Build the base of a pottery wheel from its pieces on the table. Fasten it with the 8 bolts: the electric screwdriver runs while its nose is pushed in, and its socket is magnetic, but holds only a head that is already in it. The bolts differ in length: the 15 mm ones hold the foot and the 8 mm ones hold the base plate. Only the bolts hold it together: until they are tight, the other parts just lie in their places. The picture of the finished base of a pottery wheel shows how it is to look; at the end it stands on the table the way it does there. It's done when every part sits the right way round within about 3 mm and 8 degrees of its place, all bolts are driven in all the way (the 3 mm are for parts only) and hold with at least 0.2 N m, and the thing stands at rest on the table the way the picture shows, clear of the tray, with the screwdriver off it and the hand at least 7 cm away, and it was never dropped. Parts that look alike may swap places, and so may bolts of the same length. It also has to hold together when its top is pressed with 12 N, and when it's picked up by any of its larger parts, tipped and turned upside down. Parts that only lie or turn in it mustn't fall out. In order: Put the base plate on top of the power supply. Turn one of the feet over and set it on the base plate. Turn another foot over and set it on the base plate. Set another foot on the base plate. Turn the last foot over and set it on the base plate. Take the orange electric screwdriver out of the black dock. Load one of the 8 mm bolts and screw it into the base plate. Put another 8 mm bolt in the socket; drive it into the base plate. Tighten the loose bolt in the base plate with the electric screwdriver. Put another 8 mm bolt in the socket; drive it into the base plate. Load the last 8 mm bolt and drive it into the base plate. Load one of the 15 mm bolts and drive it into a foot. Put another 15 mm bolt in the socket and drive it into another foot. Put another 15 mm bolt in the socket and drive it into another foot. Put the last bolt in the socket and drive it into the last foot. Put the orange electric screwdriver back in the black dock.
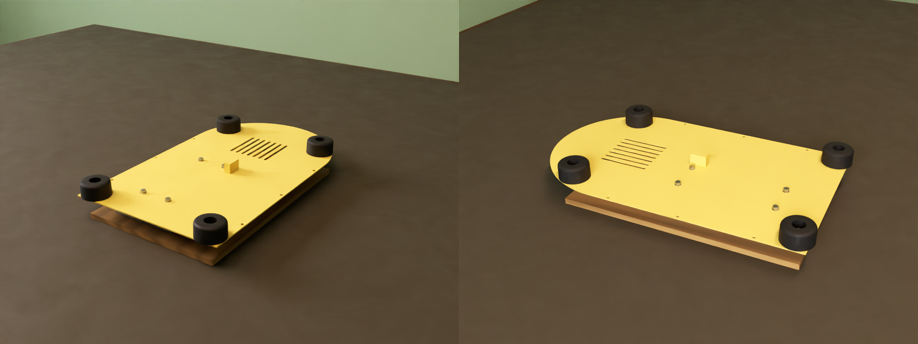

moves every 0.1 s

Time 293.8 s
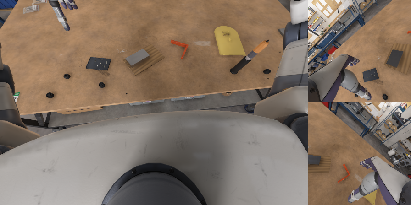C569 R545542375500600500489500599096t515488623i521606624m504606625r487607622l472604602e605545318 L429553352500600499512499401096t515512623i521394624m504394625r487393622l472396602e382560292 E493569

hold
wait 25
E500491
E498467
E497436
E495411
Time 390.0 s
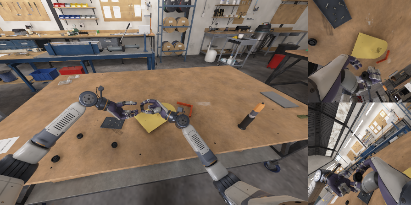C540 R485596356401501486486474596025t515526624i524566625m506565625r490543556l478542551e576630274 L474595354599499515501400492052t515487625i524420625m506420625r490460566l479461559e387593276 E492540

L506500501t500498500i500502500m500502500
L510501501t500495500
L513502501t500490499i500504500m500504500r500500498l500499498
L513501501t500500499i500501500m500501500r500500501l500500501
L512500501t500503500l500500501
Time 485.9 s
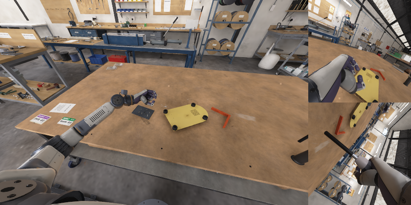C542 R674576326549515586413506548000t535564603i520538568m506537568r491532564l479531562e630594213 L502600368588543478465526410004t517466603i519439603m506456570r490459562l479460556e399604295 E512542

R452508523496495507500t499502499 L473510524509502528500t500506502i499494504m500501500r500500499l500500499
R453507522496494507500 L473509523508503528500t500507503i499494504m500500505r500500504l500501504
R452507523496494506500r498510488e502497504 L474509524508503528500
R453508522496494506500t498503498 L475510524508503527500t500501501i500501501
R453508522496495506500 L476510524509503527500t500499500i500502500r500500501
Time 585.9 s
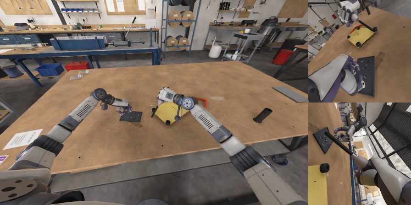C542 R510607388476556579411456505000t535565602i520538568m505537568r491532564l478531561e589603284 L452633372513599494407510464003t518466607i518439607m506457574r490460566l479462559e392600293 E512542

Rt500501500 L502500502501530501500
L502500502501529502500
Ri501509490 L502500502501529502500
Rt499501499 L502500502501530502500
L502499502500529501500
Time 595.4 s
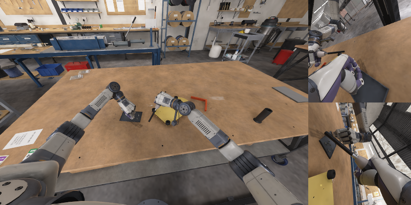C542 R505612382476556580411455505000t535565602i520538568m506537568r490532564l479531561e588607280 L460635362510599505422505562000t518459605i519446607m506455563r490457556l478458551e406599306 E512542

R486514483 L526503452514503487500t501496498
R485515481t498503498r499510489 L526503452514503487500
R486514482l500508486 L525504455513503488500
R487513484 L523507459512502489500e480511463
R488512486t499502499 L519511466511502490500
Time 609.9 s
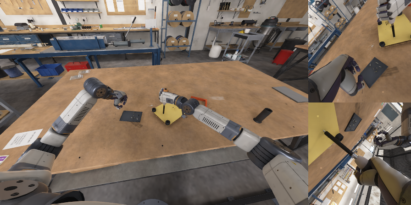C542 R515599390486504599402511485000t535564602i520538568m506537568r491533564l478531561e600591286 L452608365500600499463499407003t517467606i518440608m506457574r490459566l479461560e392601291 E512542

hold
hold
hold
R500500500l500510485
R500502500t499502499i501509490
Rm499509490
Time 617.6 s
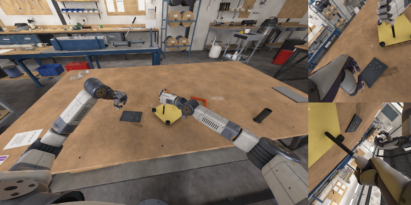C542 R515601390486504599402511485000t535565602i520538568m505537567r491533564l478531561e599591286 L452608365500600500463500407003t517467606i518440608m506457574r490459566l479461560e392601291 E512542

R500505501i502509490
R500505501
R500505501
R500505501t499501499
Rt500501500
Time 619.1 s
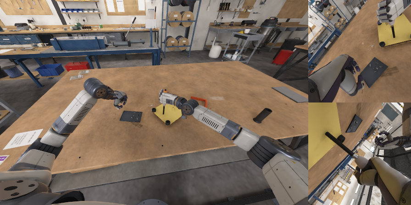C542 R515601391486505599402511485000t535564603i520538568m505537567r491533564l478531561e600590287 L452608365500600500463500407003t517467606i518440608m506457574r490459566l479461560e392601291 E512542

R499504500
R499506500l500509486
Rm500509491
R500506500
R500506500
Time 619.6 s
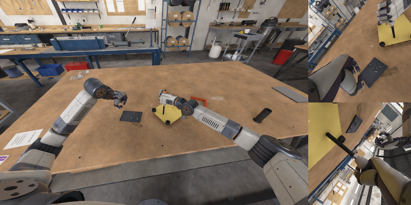C542 R514602391485505599402511485000t535564603i520538568m505537568r491533564l478531562e600589287 L452608365500600500463500407003t517467606i518440608m506457574r490459566l479461560e392601291 E512542

hold
Ri500509489
hold
Rl500509485
Re502497501
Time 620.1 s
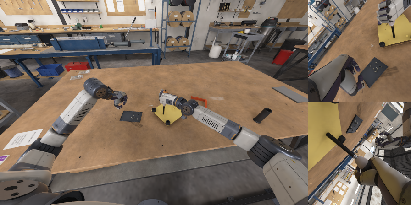C542 R515602391486505599402511485000t535564603i519538568m505537568r491533564l478531562e600589287 L452608365500600500463500407003t517467606i518440608m506457574r490459566l479461560e392601291 E512542

Rt499502498r498510488
Ri501509490m501509490
R500504500
R500501500
R500498500t499502499
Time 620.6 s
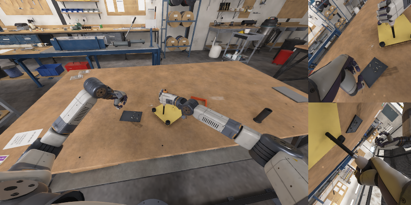C542 R514601391486505599402511485000t535565602i520538568m506537568r490533564l478531562e600588287 L452608365500600500463500407003t517467606i518440608m506457574r490459566l479461560e392601292 E512542

R500494500i502509490
R500489501m500509490
R501481501r499510488
R503473502t499501500
R508477505t500501500
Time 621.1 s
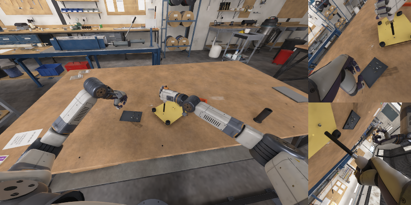C542 R515594391486504599402511485000t535564602i520538568m506537568r491532564l478531561e601587287 L452608365500600499463500407003t517467606i518440608m506457574r490459566l479461560e392601291 E512542

R512482511m499509490
R516489515
R519494515e507433514
R521496514
R521498513
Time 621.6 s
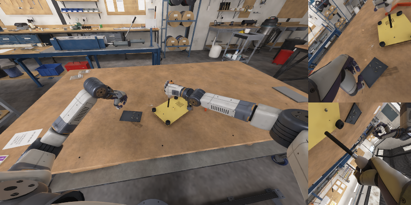C542 R524589398485503599402511485000t535564603i520538568m505537568r491532564l478531561e604562293 L452608365500600499463499407003t517467606i518440608m506457574r490459566l479461560e392601291 E512542

R524500518
R526504520r499510489
R521507516i501509489l500509484
R515509510
R508508505m500508489
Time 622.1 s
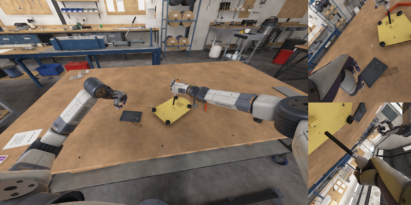C542 R534592405485504599402511484000t535564603i520538567m505537568r491532563l478531561e601552296 L451608365500600499463499407003t517467606i518440608m506457574r490459566l479461560e392601291 E512542

R504507502
hold
Ri500509490m500509490
hold
Rl500509485
hold
Ri501509490
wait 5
R500500500
R500501500
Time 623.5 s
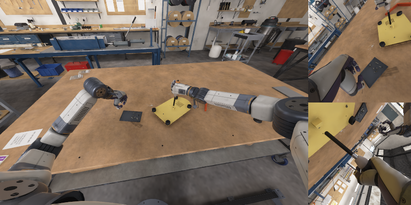C542 R534594405485504599402511485000t535564603i520538567m506536567r491532563l478531561e600553296 L452608365500600499463499407003t517467606i518440608m506457574r490459566l479461560e392601291 E512542

R499503500
R499505500
R499506500m500509491
R499507500l500509486
R499507500
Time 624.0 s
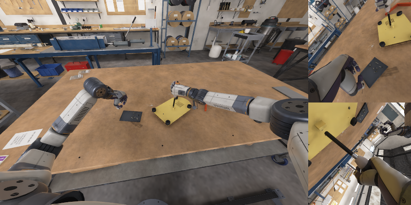C542 R534597406485504599402511485000t535564603i520538567m506537568r491532563l478531561e599555296 L452608365500600499463499407003t517467606i518440608m506457574r490459566l479461560e392601291 E512542

R500506500
R500505500
R500504500
Ri502509490
R500501499
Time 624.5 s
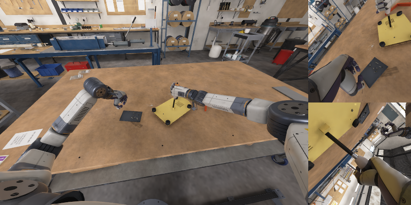C542 R534599406485504599402511485000t535564603i520538568m506537568r491532564l478531561e599557297 L452608365500600499463499407003t517467606i518440608m506457574r490459566l479461560e392601291 E512542

hold
hold
hold
hold
R500502500
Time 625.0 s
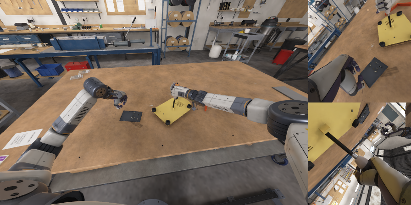C542 R534599406485504599402511485000t535564603i520538568m506537568r491532564l478531561e599557297 L452608365500600499463499407003t517467606i518440608m506457574r490459566l479461560e392601291 E512542

R500503501i501509491
R500505501
R500505501
R500506501
R501506501
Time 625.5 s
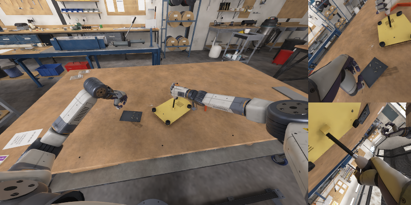C542 R534600406485505599402511485000t535564603i520538568m506537568r491532564l478531561e598557297 L452608365500600500463500407003t517467606i518440608m506457574r490459566l479461560e392601292 E512542

Ri500509490m499509490
R501505501r500511489
R500504501
hold
Ri501509490m500509490
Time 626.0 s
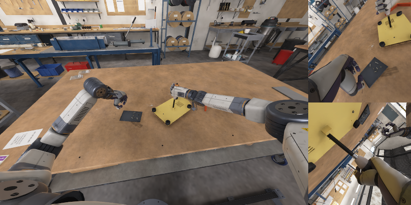C542 R534600407485505599402511484000t535564603i520538568m505537568r491533564l478531561e598557298 L452608365500600500463500407003t517467606i518440608m506457574r490459566l479461560e392601292 E512542

hold
Rr499510489
hold
hold
hold
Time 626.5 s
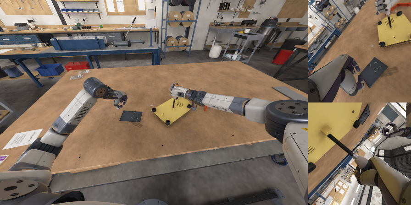C542 R534600407485505599402512484000t535564603i520538568m505537568r491533564l478531561e598557298 L452608365500600500463500407003t517467606i518440608m506457574r490459566l479461560e392601292 E512542

hold
Rm500509490
R501504500r498510489
R501505500i502509490
R501506500
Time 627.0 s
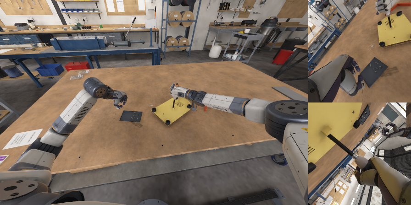C542 R534601406485505599402511484000t535564603i520538568m505537568r490533564l478531561e598557297 L452608365500600500463500407003t517467606i518440608m506457574r490459566l479461560e392601292 E512542

R501506500
R501506500
R501506501i501509490
hold
hold
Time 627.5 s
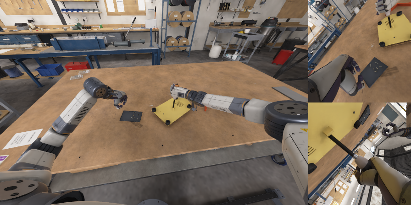C542 R534601407485505599402511484000t535564603i520538568m505537568r490533564l478531561e598558298 L452608365500600500463500407003t517467606i518440608m506457574r490459566l479461560e392601292 E512542

Rr499510489
hold
R500506500e504516496
hold
R501507500
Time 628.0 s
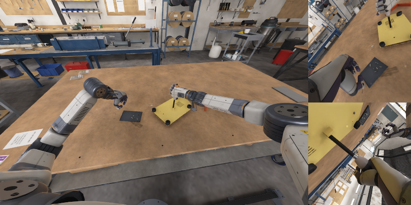C542 R534602407485505599402511484000t535564603i520538568m505537568r491533564l478531562e598560297 L452608365500600500463500407003t517467606i518440608m506457574r490459566l479461560e392601292 E512542

R501507500
Rm501509490r500510488
R501508501
hold
R500508500
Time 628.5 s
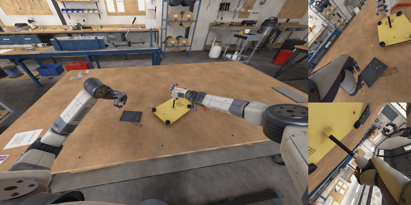C542 R534602407485505599402511484000t535564603i520538568m506537568r491533564l478531562e598561297 L452608365500600500463500407003t517467606i518440608m506457574r490459566l479461560e392601292 E512542

hold
hold
Rm500509489
Rl500508485
Rr499510488
hold
Rm499509490
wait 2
R501509500
Ri500509489
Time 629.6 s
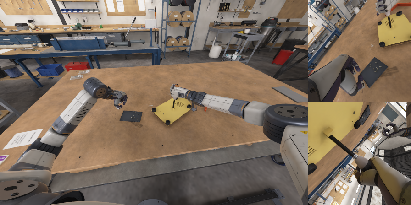C542 R534602407485505599402511484000t535564603i520538568m505537568r491532563l478531561e599561297 L452608365500600500463500407003t517467606i518440608m506457574r490459566l479461560e392601292 E512542

hold
Rm500509490l500509485
Rr498510489
R500508500
Ri501509490
hold
R501509500
Rr499510489
R501508500i502509490
Rm501509490
R500509500r500511489
hold
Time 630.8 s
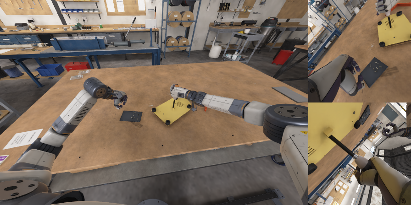C542 R534602407485505599402511484000t535564603i520538568m506537568r491533564l478531561e599561297 L452608365500600500463500407003t517467606i518440608m506457574r490459566l479461560e392601292 E512542

hold
Rm500509490
hold
R501509500
hold
R501507500
R501505500i501509490r499510489
R500502500
R500498500
R500494500
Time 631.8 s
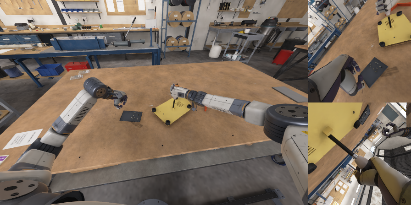C542 R534601406485505599402511484000t535564603i520538568m506537568r491533564l478531561e599560297 L452608365500600500463500407003t517467606i518440608m506457574r490459566l479461560e392601291 E512542

R501490500m499509490l501509484
R501481501
R501471501r498510489
R500474499
R500481499
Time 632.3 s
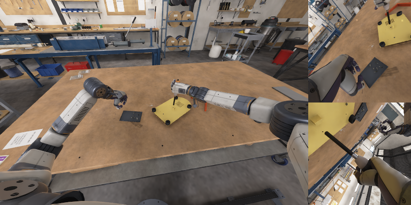C542 R534592407485504599402511485000t535564603i520538568m505537568r491532564l479531561e601556296 L452608365500600499463500407003t517467606i518440608m506457574r490459566l479461560e392601291 E512542

R500490500l500509485
Rm500509490
Ri500509490
hold
hold
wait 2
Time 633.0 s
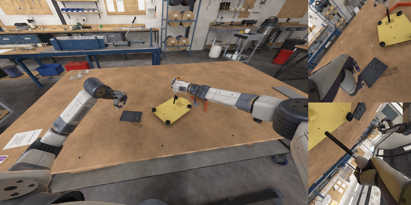C542 R534590406485504599402511485000t535564603i520538568m505537568r490532564l478531561e601554295 L451608365500600499463499407003t517467606i518440608m506457574r490459566l479461560e392601291 E512542

Ri501509490r499510489e502508498
Re504516497 Le502502500
Re504519496
Re503517496 Le502502501
Re502515497
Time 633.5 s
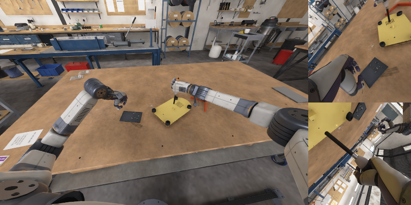C542 R535591407485504599402511485000t535564603i520538568m505537568r491532564l478531561e603561294 L451609365500600499463499407003t517467606i518440608m506457574r490459566l479461560e393601291 E512542

R499500499e502515497
Re501513497
Re500513498
Re500512498
Rl499509485e499512498
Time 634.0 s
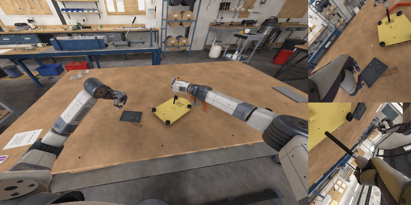C542 R534590406485504599402511485000t535564603i520538568m505537568r491532564l478531561e603569292 L452608365500600499463500407003t517467606i518440608m506457574r490459566l479461560e393602291 E512542

Re499512498
Ri502509490e498512498
Re498514498
Re497514498
Re496514498
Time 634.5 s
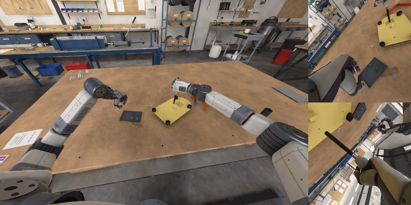C542 R534590406485504599402511485000t535564603i520538568m505537568r491532564l478530561e602576291 L452608365500600499463499407003t517467606i518440608m506457574r490459566l479461560e393602291 E512542

Ri501509490r500510489l500509485e495514497
Re495516497
Rm500509491e494518497
Re492519497
Re489520497
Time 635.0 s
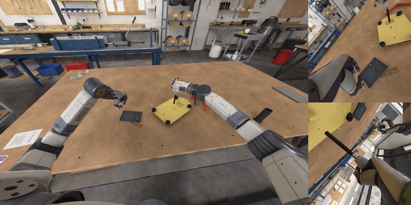C542 R534590406485504599402511485000t535564603i520538568m506537568r491533564l478530561e599585289 L452608365500600499463499407003t517467606i518440608m506457574r490459566l479461560e393602291 E512542

Rr499510489e487522497
Re485523497
hold
hold
Ri500509490r498510489
Rm500509490
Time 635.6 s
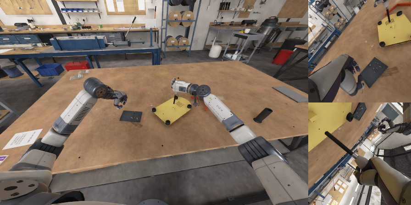C542 R534590406486504599402511485000t535564603i520538568m506537568r491532564l478530561e594593288 L452608365500600499463499407003t517467606i518440608m506457574r490459566l479461560e393602291 E512542

hold
Rl501509486
hold
Ri501509490
L501501500500499500500
L502504500500497500500
L504510501500492499500
L507516502501487498500
